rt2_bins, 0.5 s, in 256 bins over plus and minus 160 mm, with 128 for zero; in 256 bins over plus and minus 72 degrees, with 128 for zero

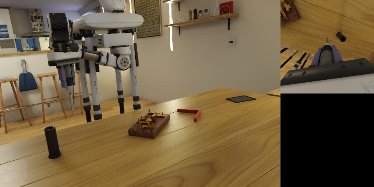R 618 -412 270, -1 0 -100, 50 -86 -1, 31. Base. Camera 1426 -564 399, -84 49 -24, 52 85 -7

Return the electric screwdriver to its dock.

0 135 64 126 128 128 128 254 128 128 128
